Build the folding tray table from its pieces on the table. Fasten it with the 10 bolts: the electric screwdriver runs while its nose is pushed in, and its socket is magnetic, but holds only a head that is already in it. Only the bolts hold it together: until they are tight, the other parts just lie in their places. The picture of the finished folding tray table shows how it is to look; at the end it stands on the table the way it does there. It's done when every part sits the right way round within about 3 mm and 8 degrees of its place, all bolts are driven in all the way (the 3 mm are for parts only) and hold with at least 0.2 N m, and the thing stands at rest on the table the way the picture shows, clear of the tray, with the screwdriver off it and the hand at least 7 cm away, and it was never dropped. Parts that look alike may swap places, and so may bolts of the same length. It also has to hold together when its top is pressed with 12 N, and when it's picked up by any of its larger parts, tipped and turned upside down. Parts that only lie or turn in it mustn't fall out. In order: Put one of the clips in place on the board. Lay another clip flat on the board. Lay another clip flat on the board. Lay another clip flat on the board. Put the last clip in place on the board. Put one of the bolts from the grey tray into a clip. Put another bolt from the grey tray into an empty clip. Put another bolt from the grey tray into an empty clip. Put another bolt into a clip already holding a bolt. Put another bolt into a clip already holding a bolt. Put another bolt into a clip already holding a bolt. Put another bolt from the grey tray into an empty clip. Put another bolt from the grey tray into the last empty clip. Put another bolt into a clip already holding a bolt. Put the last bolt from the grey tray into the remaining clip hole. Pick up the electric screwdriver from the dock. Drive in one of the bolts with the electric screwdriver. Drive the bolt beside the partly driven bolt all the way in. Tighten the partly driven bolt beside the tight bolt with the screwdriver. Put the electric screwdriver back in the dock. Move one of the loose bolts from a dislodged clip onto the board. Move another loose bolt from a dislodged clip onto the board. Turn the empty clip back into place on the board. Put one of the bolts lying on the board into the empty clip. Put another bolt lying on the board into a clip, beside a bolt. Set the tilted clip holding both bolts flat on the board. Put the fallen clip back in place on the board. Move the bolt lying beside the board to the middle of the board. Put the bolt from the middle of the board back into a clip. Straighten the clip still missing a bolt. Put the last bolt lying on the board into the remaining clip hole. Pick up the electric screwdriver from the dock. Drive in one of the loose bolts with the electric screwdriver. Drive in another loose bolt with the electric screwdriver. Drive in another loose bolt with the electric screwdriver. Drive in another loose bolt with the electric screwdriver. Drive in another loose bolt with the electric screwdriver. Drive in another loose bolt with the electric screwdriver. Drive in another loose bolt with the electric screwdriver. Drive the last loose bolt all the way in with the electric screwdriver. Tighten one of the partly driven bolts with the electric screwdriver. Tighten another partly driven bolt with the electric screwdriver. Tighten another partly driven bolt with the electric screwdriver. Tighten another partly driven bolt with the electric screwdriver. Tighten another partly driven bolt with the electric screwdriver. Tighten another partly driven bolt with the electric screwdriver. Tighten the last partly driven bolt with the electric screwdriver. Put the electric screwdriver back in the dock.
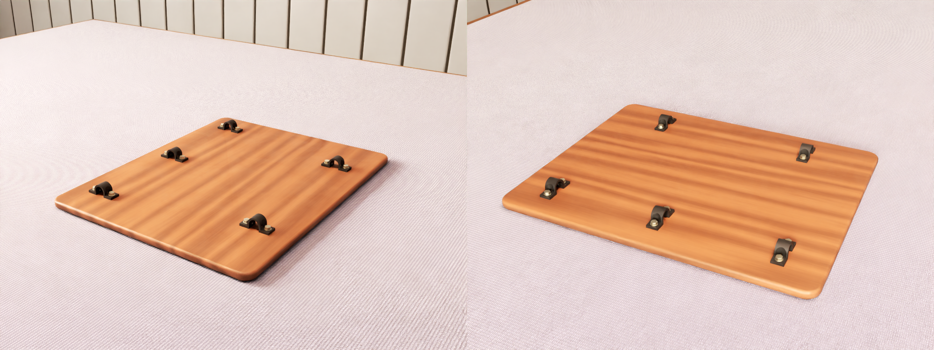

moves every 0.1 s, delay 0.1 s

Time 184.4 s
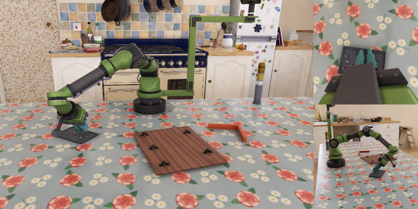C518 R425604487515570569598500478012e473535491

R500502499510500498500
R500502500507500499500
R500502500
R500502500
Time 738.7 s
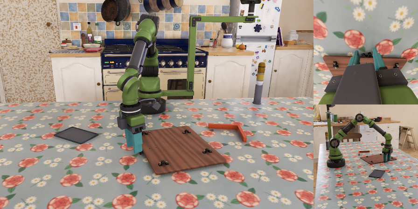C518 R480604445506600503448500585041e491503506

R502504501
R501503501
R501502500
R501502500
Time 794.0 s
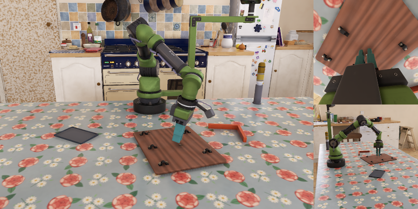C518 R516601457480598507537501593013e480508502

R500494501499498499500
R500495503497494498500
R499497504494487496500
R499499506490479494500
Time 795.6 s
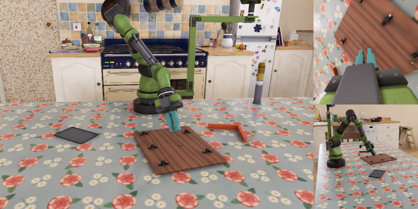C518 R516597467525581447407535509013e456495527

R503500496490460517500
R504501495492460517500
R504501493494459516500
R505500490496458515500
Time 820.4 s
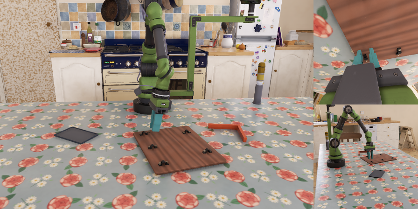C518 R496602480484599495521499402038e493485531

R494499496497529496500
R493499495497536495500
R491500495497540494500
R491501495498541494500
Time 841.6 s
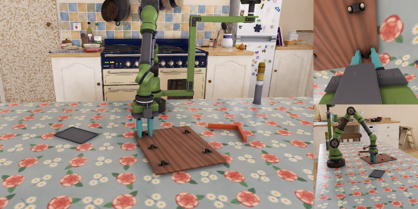C518 R487607476500600500405500469032e491488524

hold
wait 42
R500499500
R500497500
R500495500
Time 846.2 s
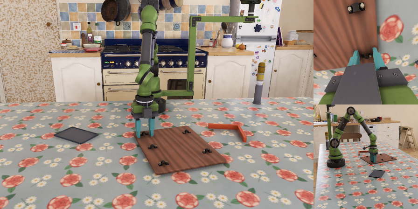C518 R487606476500600500405500469042e491488525

R501492500
R501489500
R500488500
R500488500500500500471
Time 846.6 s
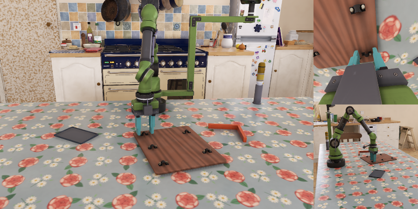C518 R487603476500600500405500469042e491487527

R500492500
R499495501
R499497503500502500500
R500498508499505501500
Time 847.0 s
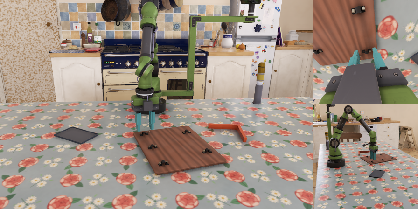C518 R487599476500600500405500469032e491485530

R501498517498510503500
R500499525496515504500
R501500531494523505500
R503500533492528506500
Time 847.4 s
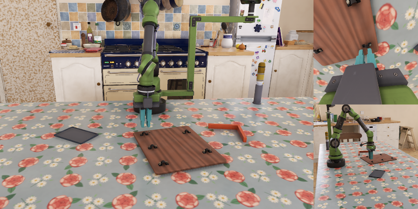C518 R487599485495600496401494487013e494481539

R503500525490531506500
R501500515488532505500e510496519
R501499506487534504500
R502498493485535503500
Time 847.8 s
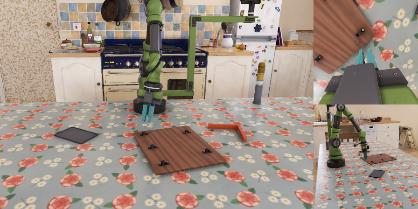C518 R488599494482597486406488533013e497479548

R502498482484534502500e524504495
R503499476486528501500
R503500477489521501500
R502503484493513500500
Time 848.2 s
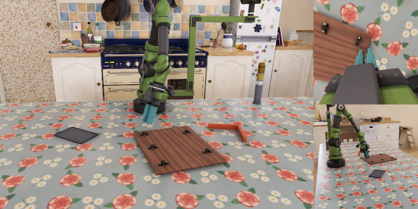C518 R489598488472593477427495569013e505481546

R501506491496506500500
R500507497
R501505499
hold
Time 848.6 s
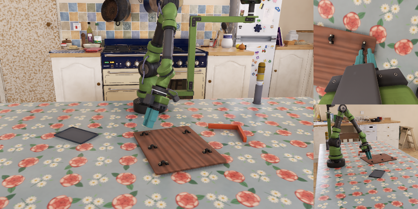C518 R489600483468591474437500577013e512484542

hold
R500500500
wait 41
R500501500497500504500
R500502500493500508500
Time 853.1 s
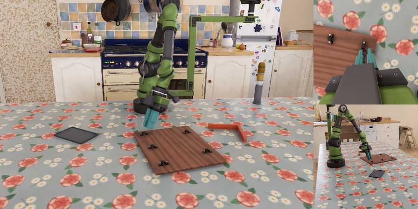C518 R489601483468591474436500577013e514484542

R499502501491500510500
R499502501490500512500
R500502500490501512500
R500502499489501512500
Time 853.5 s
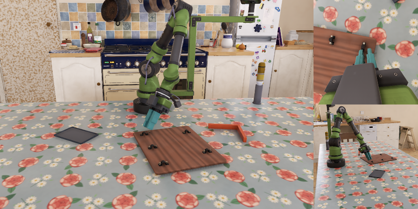C518 R489602483454581463436499577013e527490544

R500502499490500511500
R501502500491500510500
R501502501492500509500
R501502500493500507500
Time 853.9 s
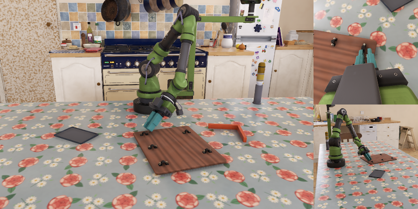C518 R489603483442567453437500577013e535495543

R501502500495500505500
R501502500
R500502500
R500502500
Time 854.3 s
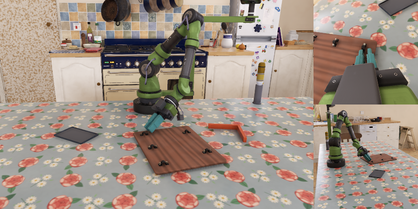C518 R490603483438560449437500577013e538498542

R500502500
R500503500
R500503500
R500500500
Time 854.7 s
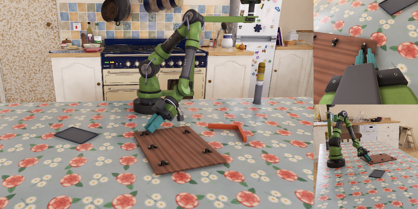C518 R490604483438560449437500578013e538498541

hold
R500500500
hold
hold
hold
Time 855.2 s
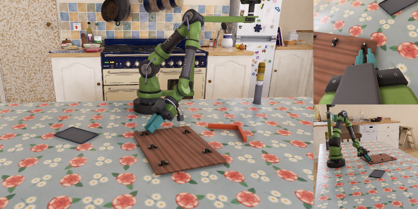C518 R490604483438560449437500577013e538498541

R500500500500500500487
hold
hold
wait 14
R500498500
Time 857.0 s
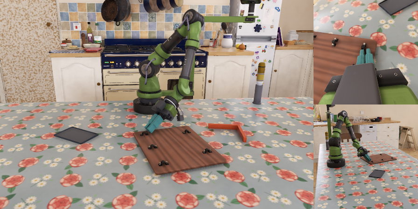C518 R490604483438560449437500577006e538498541

R500496500
R500493500e489492499
R500492500
R500489500e483487500
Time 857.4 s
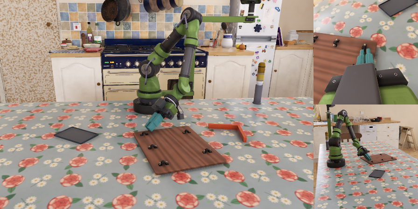C518 R490601483438560449437500577006e535495542

R500486500e478485500
R500486500
R500489500e483490501
R500490500
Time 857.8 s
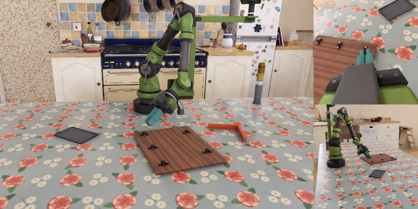C518 R490596483438560449437500577006e528491543

R500489499501499501500e482490502
R500491499506495503500
R501496499511491505500e480492497
R501500499518486508500
